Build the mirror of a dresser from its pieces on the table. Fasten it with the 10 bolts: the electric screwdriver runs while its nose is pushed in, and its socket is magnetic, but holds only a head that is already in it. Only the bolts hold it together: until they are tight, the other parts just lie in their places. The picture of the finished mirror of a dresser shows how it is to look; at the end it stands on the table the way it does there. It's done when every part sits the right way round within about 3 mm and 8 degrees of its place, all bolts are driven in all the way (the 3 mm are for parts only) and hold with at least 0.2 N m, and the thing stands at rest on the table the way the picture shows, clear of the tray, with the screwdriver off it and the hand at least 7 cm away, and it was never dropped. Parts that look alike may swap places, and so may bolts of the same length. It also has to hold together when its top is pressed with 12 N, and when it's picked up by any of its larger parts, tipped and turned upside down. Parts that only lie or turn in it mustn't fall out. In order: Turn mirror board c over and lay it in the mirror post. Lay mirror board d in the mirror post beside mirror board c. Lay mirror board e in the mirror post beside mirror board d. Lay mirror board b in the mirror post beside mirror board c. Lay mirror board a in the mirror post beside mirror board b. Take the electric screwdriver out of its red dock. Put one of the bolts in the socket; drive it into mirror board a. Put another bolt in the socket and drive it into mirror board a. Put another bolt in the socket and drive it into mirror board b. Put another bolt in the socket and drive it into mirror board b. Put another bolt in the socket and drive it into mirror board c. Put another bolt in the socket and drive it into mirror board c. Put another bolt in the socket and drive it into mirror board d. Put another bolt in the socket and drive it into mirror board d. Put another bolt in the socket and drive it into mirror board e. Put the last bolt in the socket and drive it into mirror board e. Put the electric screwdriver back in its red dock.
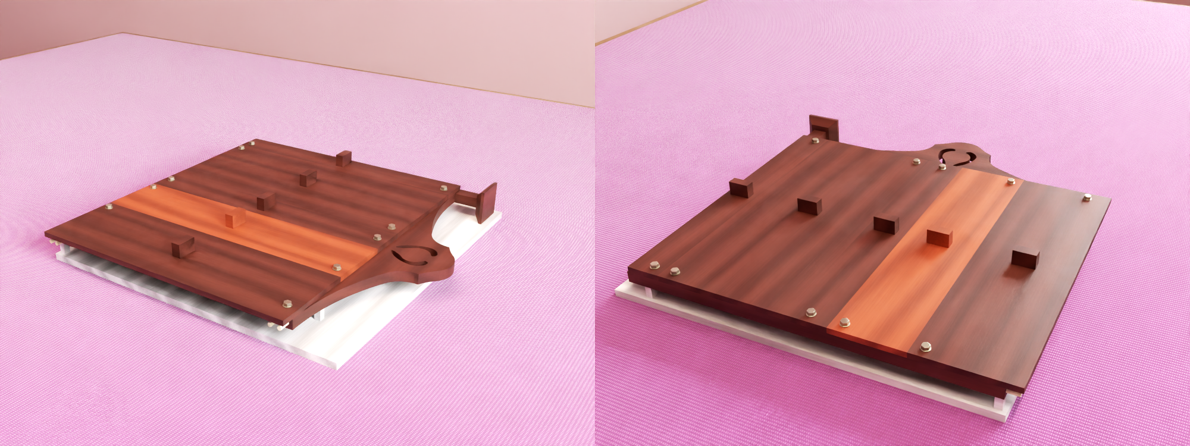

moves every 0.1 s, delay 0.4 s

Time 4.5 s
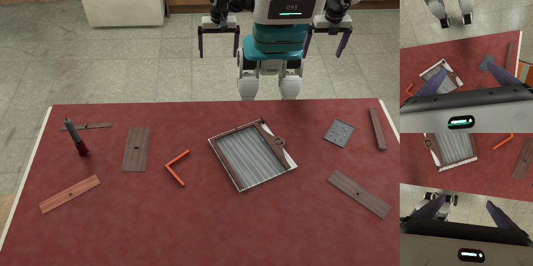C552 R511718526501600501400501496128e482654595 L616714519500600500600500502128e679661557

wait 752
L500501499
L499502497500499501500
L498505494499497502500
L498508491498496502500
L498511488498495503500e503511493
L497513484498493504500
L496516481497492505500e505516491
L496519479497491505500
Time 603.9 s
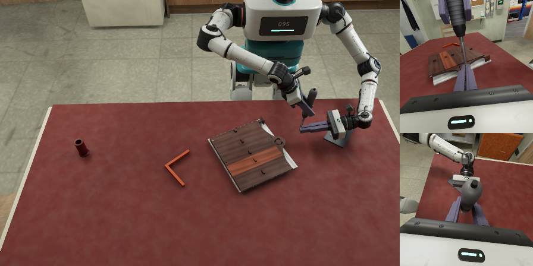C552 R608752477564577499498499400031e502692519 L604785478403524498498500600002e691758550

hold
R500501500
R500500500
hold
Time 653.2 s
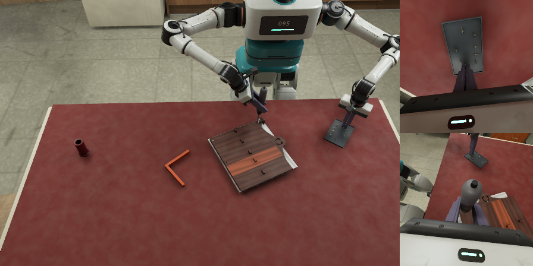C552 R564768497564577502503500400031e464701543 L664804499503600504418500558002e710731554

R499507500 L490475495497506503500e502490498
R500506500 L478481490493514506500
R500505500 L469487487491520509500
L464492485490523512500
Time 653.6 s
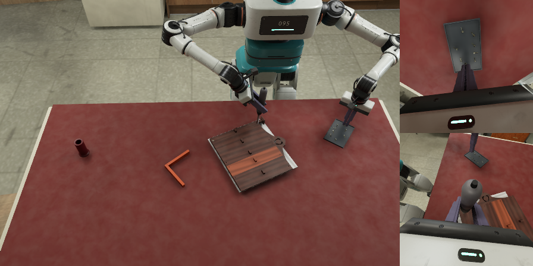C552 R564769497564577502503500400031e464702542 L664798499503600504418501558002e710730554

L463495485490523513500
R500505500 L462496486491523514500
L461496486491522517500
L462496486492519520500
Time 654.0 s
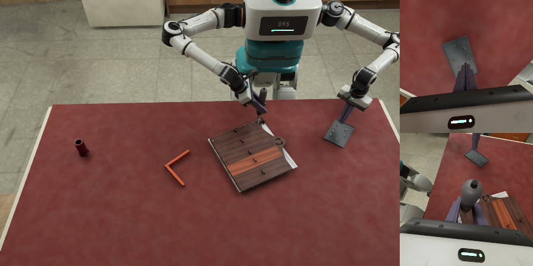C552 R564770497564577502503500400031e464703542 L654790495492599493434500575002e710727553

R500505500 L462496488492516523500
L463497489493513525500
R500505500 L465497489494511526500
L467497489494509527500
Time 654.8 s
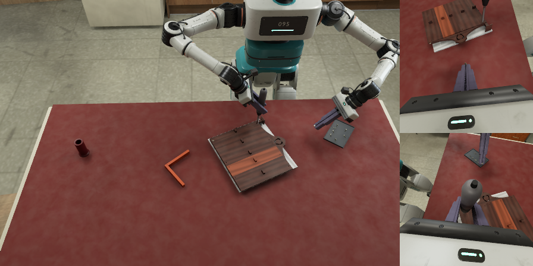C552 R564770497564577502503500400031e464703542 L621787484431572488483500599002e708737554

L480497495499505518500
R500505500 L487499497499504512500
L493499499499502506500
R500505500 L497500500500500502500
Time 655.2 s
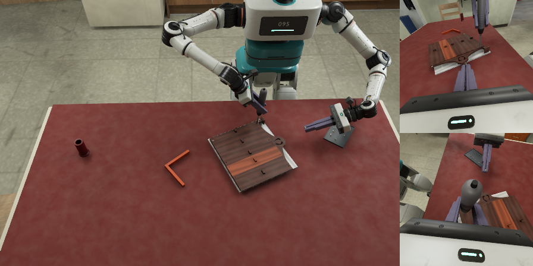C552 R564770497564577502503500400031e464703542 L610786480410543494493500600002e700750552

R500505500
hold
R500505500
L501500499
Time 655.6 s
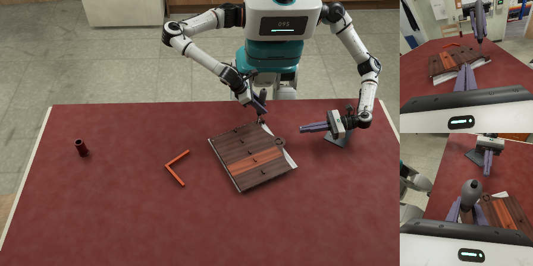C552 R564771497564577502503500400031e464703542 L603785479403524498498501600002e692757550

R500505500
hold
hold
hold
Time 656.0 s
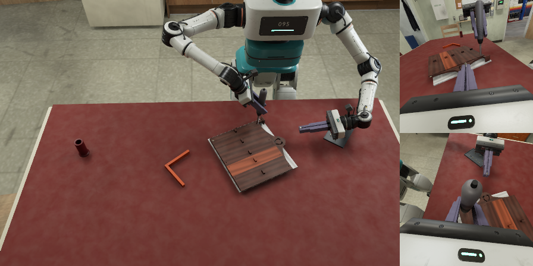C552 R564771497564577502503500400031e464703542 L603785479403524498498500600002e692757550

hold
hold
hold
hold
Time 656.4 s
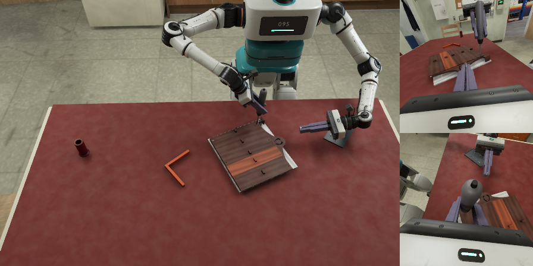C552 R564771497564577502503500400031e464703542 L603785478403524498498500600002e692757550

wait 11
R500502500
R500499500
R500499500500499500500
R500500500500497500500
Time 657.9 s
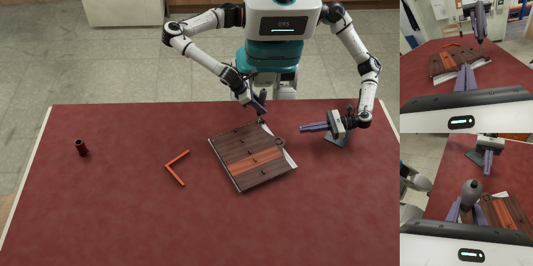C552 R564771497564577502503500400031e464703542 L603785478403524498498500600002e692757550

R500501501500496500500e502499497
R500500501499496500500
R500499501499497500500
R500497500
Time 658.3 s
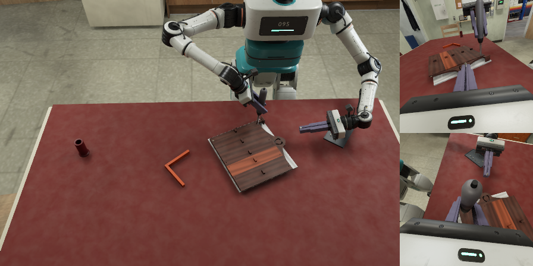C552 R564770497564577503505500400031e464703542 L603785478403524498498500600002e692757550

R500494499500499500500
R500489499
R500486500
R499486500
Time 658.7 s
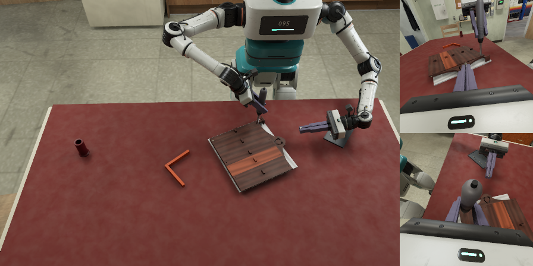C552 R564770498564577506510500400031e465702541 L603785478403524498498500600002e691757550

R499490500
hold
hold
hold
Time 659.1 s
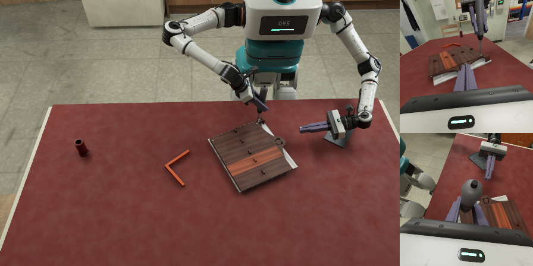C552 R564766497564577506510500401031e465701541 L603785478403524498498500600002e691757550

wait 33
R501497499
R503492498
R507486497
R515479494
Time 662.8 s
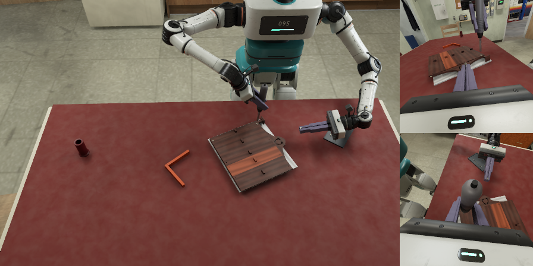C552 R564764497564577506510500401031e465701542 L603785478403524498498500600002e691757550

R523476490500499500500
R532480487500498500500
R539486483500497499500
R542490481500496499500
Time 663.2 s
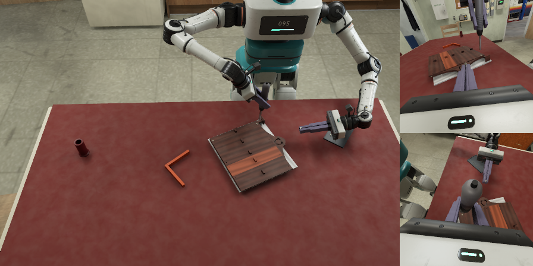C552 R566760496564577506510500401031e466699541 L603785478403524498498500600002e691757550

R542491481499496499500
R541492481499497499500
R539493482499497499500
R535495484499498500500
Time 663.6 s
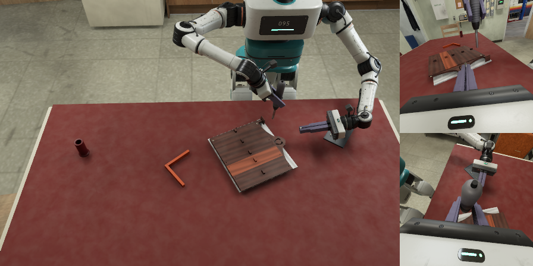C552 R582752490564577510515500401031e477695531 L603785478403524498498500600002e691757550

R529497487499499500500
R520498490
R512500493
R505500497
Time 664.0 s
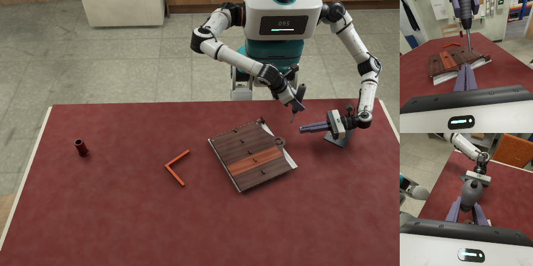C552 R598750483563576513520500402031e495695521 L603785478403524498498500600002e691757550

hold
hold
hold
hold
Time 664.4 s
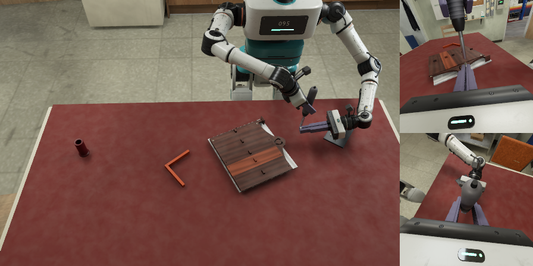C552 R608749478563576513521499402031e506696517 L603785478403524498498500600002e691757550

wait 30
R500500500
R500501500
R500502500
R501502500
R501503500
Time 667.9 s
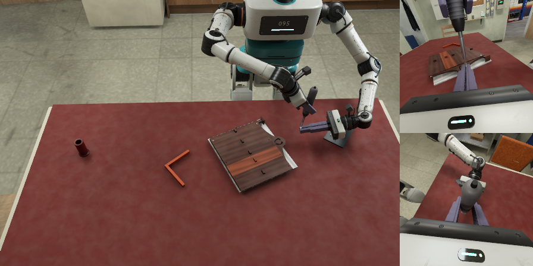C552 R608749478563576513521499402031e506696517 L603785478403524498498500600002e691757550

R500503500
R500503500
R500502500
R500502500
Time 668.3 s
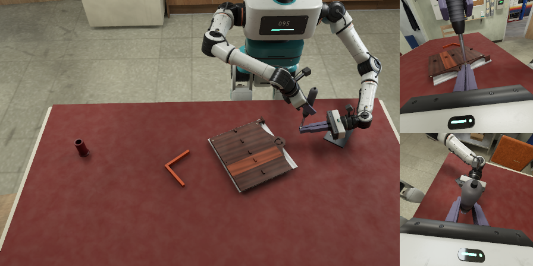C552 R608751478563576513521499402031e507696517 L603785478403524498498500600002e691757550

hold
R499500501
R500500501
R500500500
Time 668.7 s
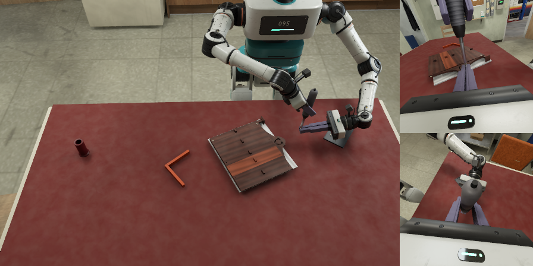C552 R608752478563576513521499402031e507697517 L603785478403524498498500600002e691757550

R500501500
hold
hold
hold
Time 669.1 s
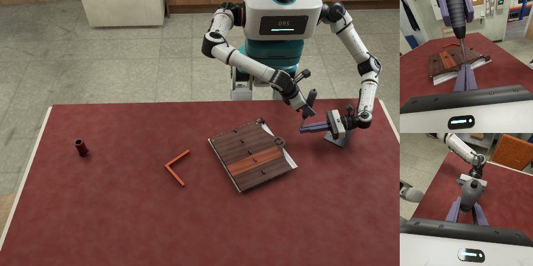C552 R608753478563576513521499402031e506697517 L603785478403524498498500600002e691757550

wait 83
L500500500500500500515
L500500500500500500507
hold
hold
R499499500 L500500501500500500496
R494499500 L505499501500501499496
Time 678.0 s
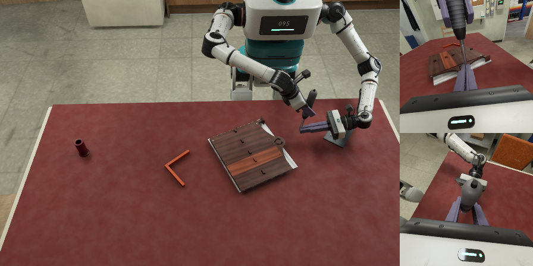C552 R608753478563576513521499402031e507698517 L603785478403524498498500600002e691757550

R487498500 L512498501500502498500
R475498498 L517499503500506493500
R464499497500501500500e473497510 L519502507499512487500
R456500496500502500500 L521503508497517482496
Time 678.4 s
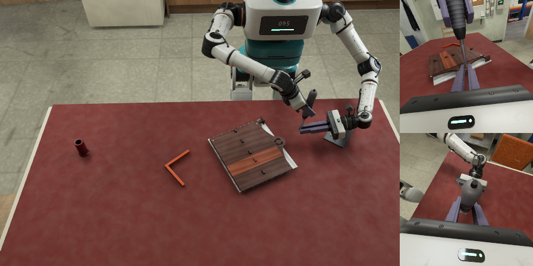C552 R608753478563576513521499402031e506698517 L603785478403524498498500600008e691757550

R452500495500503500500 L523504509496520479500
R450502495501503500500 L524504509495521478500
R450502495501502500500 L524504509493521478506
R450502496500502500500 L524504508491521479500
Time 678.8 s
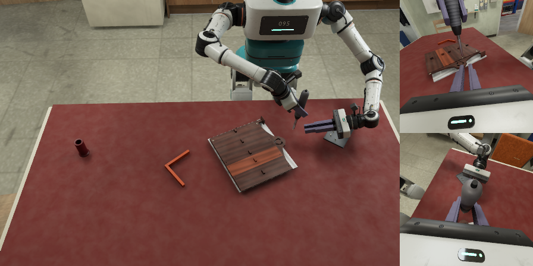C552 R600753478563576512520499402031e498697519 L609785479405531505505500600013e693752546

R449501496500503501500 L525503508490521480500
R449502495500503501500 L525502507488521481500
R450501494500503500500 L526502505486521482500
R450502495501503500500 L526502504485520484500
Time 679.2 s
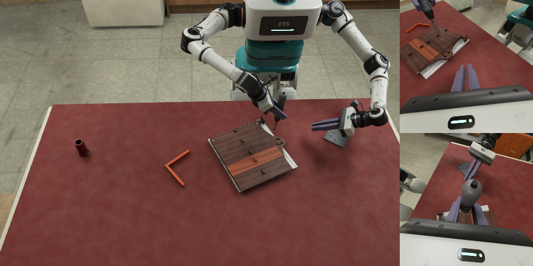C552 R576754475564576510516499401031e484699526 L621786484428563529538501592008e689741536

R450502495 L526502503485520485500
R451502495500502500500 L525501502483520486500
R451502494500503500500 L524500501482521487500
R450502495500503501500 L522502501482520489500
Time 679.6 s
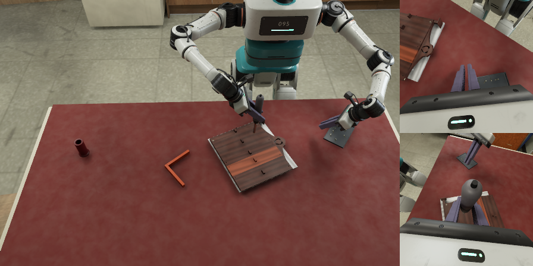C552 R554755473565576506511499401031e472701534 L632787486461586533566501575009e689733532

R452502496500503501500e492500509 L521504500482519491500
R462508496 L516512499485515494500
R475516497500502500500 L509522499491509497500
R487520498 L505525500496504499500
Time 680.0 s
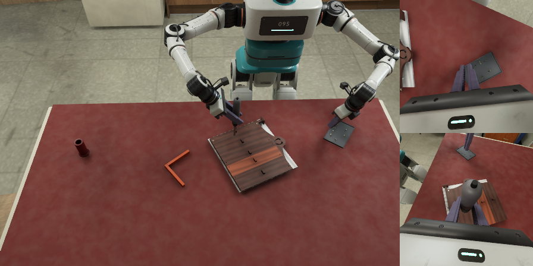C552 R531756470565576504507500400031e466704540 L643788487489598517586501550009e695728535

R495517499 L502519500
R500510500 L501511500500500500500
hold
hold
